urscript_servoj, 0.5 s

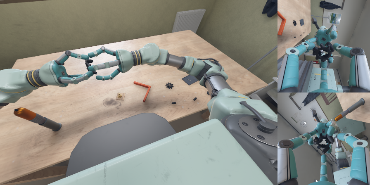R joints 63 42 -64 118 -56 30 4, 430 38 1078, -1 100 0, -90 0 -43, 85, tips 0 -50 147, 44 25 147, -44 25 146. L joints 57 54 -55 116 -44 44 -42, 430 61 1079, 0 -100 0, 59 0 80, 57, tips 0 37 146, 32 -18 146, -32 -18 146. Torso joints 307. Base. Camera 94 -23 1331, 54 -19 -82, -33 -94 0
servoj([1.1047, 0.7325, -1.1167, 2.0548, -0.9760, 0.5161, 0.0671]) # right
rq_move(103) # right
set_thumb([0.000, -0.050, 0.147]) # right
set_index([0.044, 0.025, 0.147]) # right
set_middle([-0.044, 0.025, 0.146]) # right
servoj([0.9993, 0.9501, -0.9643, 2.0269, -0.7651, 0.7733, -0.7344]) # left
rq_move(152) # left
set_thumb([0.000, 0.037, 0.146]) # left
set_index([0.032, -0.018, 0.146]) # left
set_middle([-0.032, -0.018, 0.146]) # left
set_torso([0.307])
set_base([0.000, 0.000, 0.0000])

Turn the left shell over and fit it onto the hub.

rq_move(195) # right
set_thumb([0.000, -0.026, 0.144]) # right
set_index([0.020, 0.012, 0.143]) # right
set_middle([-0.020, 0.012, 0.143]) # right
rq_move(179) # left
set_thumb([0.000, 0.027, 0.144]) # left
set_index([0.020, -0.011, 0.143]) # left
set_middle([-0.019, -0.011, 0.142]) # left
set_base([0.000, 0.000, -0.0003])
